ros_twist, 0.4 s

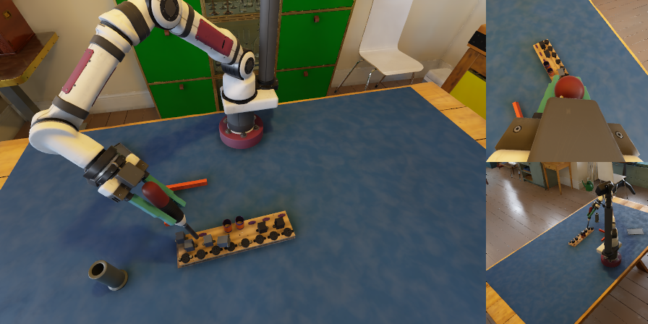R 407 -207 194, 32 59 -74, 86 -50 -3, 30. Camera 654 -95 614, -63 9 -77, 18 98 -3

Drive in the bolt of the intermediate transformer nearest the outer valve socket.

twist: {linear: {x: 0.019, y: 0.061, z: -0.025}, angular: {x: -0.48, y: 0.18, z: 0.01}}
gripper: {position: 0.000}
